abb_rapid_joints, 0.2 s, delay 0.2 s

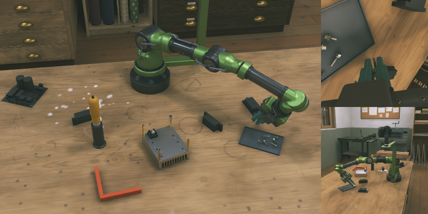R joints -41 77 15 25 -67 151 28, 332 361 48, -52 -31 -80, -50 -65 58, 11. Camera 1372 -139 1070, -74 10 -66, 13 99 0
MoveAbsJ [-40.8,77.2,15.3,25.3,-67.1,150.6,27.6], vmax, fine, tool0;
g_MoveTo 10.7;

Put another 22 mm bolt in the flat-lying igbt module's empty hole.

MoveAbsJ [-40.7,78.1,17.7,24.6,-67.6,154.7,10.0], vmax, fine, tool0;
g_MoveTo 0.0;
